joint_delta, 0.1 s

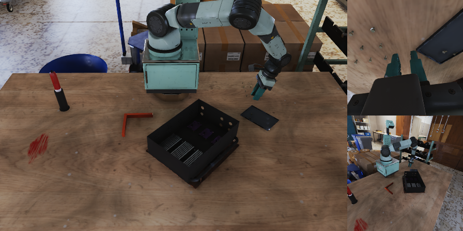R joints -54 67 37 94 -49 56 21, 105 408 46, 1 -29 -96, 100 5 0, 22. Camera 1176 1 897, -74 1 -67, 1 100 0

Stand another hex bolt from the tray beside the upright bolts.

R491521506464480573421500
